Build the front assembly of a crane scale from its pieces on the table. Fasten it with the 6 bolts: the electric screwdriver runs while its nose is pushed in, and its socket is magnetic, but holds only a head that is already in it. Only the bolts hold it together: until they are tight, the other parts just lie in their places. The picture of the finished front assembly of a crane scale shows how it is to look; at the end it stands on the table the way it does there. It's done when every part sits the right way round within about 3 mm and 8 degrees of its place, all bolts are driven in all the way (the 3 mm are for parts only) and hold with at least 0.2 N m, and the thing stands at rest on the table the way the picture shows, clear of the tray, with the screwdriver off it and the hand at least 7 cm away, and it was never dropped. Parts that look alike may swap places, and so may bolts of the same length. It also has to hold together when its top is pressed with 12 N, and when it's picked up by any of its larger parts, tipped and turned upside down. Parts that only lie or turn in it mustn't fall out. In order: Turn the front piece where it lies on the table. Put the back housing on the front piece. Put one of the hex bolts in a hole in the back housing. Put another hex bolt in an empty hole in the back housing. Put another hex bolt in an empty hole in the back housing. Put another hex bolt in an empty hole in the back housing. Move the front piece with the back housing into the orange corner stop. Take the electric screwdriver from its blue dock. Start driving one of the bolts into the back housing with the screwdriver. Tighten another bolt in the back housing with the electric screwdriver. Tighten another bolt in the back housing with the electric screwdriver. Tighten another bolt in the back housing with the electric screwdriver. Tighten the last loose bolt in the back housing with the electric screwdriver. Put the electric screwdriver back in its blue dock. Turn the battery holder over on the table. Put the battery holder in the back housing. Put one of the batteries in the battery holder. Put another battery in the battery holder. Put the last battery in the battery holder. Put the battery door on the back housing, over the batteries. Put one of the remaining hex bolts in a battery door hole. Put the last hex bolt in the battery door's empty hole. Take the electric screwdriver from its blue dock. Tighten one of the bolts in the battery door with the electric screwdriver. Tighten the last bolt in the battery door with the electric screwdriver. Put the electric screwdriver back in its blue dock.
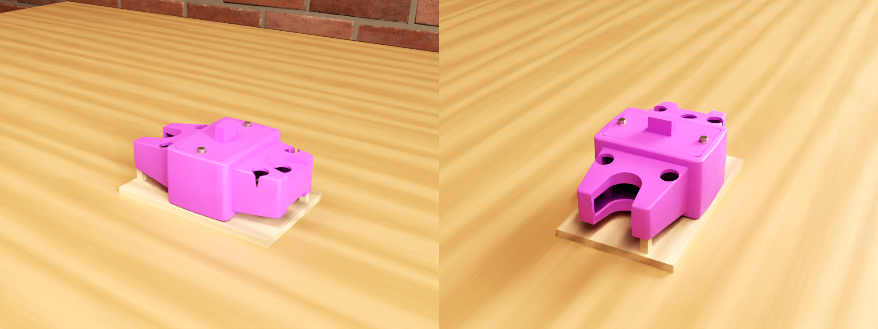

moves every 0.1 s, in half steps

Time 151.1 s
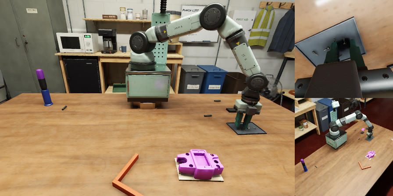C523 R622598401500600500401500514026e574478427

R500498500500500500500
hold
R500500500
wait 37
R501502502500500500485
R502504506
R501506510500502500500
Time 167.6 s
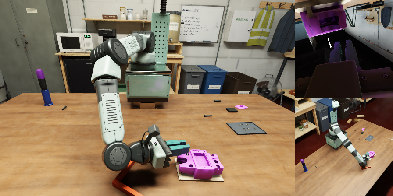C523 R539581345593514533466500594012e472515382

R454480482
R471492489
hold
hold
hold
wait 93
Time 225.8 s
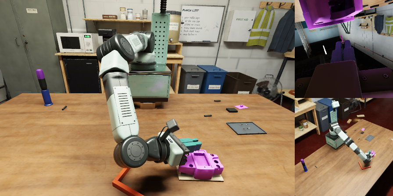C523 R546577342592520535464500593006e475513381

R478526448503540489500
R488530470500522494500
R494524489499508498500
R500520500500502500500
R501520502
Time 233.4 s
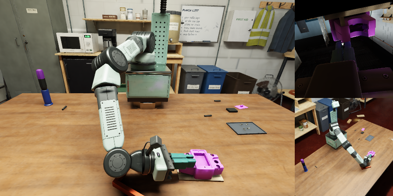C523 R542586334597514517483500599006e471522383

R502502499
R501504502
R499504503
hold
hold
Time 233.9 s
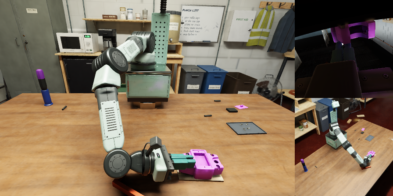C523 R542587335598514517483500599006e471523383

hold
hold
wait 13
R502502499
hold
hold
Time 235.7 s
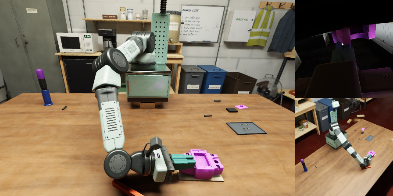C523 R542587335598514517483500599006e471523383

hold
hold
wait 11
R500500500500500500514
R500500500500500500506
hold
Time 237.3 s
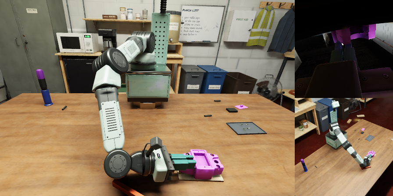C523 R542587335598514517483500599016e471523383

hold
hold
hold
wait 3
R498492501
R494482500
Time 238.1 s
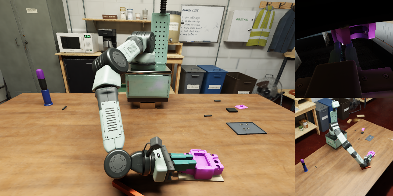C523 R542587335598514517483500599012e471523383

R483472499
R472470497500500500514
R457474491
R453484491
R468492492
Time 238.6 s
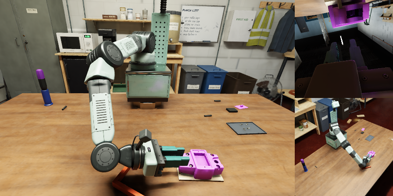C523 R534580333598514517483500599026e466518384

R489498497
hold
hold
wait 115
R506490506501496502500
R520472516499488504500
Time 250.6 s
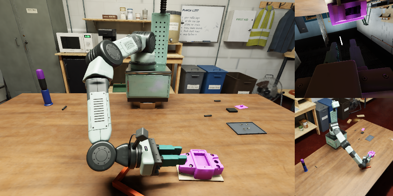C523 R533579333597515518482500598026e466517384

R539464535497474509500
R561470556493458517500
R573482566491444522500
R580488568487436525500
R572498564485434524500
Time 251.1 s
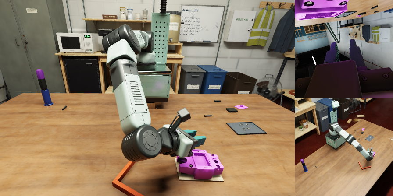C523 R551573349575534556440501580026e483505379

R566502558482434521500
R558504552479434518500
R556504549476432516500
R553506545475432515500
R548508543474436511500
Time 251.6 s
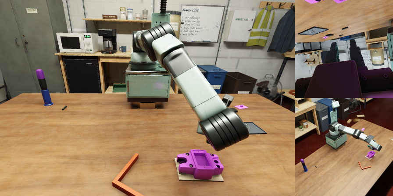C523 R564574361531555578407501537026e514502379

R550508542473434507500
R549510539472434503500
R553512537470432499500
R552512535472432497500
R553512533472434492500
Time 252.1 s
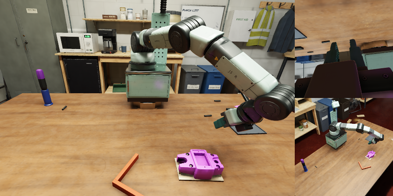C523 R577577372485574565403501477026e538496388

R553516531473434490500
R554514530474434485500
R561512530475434483500e545462540
R562512528479436482500
R570516532482434479500
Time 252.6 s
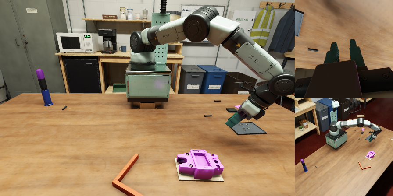C523 R594581381467590527438501421026e552487399

R572516533484434476500
R575518536487434473500
R578518537491436473500
R581520540493436473500
R582524544497436472500
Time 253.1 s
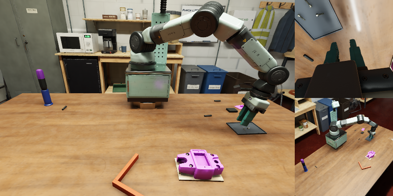C523 R615586391482598502494501400026e560482408

R581530547499440473500
R573534543502448476500
R561536537504458482500
R545536527504470486500
R527536518501482491500
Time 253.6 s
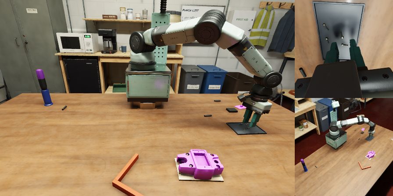C523 R631595400499600500533501406026e565489410

R514528510501490496500
hold
hold
hold
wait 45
R500502500500502500485
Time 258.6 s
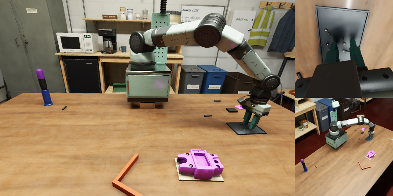C523 R632598401500600500536500407026e566491411

R502506499
R504510501500502500500
R507510502500504500500
R507510502
R504510501
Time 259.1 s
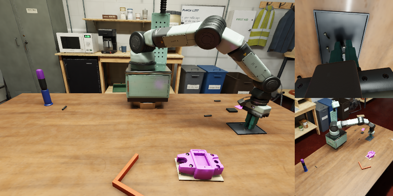C523 R633600401500600500533500406011e567494411

R500510500
R500508500
R500506500
R500506500
R500506500
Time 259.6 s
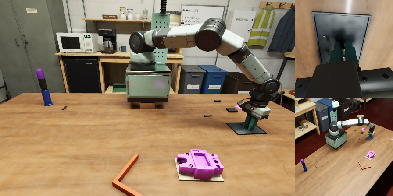C523 R633602402500600500533500406011e568495412

R500500500
hold
hold
hold
hold
hold
hold
hold
R500500500500500500489
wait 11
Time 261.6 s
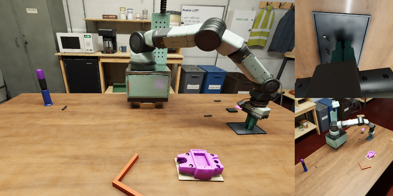C523 R633602402500600500533500406006e568495412

R501496502
R503486501
R506482504
R511488509
R512500511
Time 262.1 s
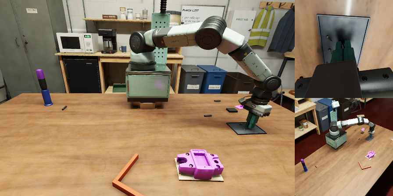C523 R635599403500600500533500406006e568494412

R509508509
R506510506
hold
hold
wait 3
R500502500
